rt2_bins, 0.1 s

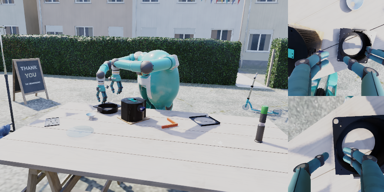R 481 -149 72, 0 0 -100, -29 96 0, 35, tips 0 -27 145, 12 26 147, -12 26 147. L 429 31 189, 0 0 -100, 32 -95 0, 36, tips 0 27 145, 12 -25 147, -12 -26 147. Base. Camera 1176 1453 587, -57 -78 -26, -81 58 3

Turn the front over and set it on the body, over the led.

0 128 128 128 128 128 128 184 128 128 128 128 128 128 128 128 128 128 124 114 127 129 126 182 128 128 128 128 128 128 128 128 128 128 128 128
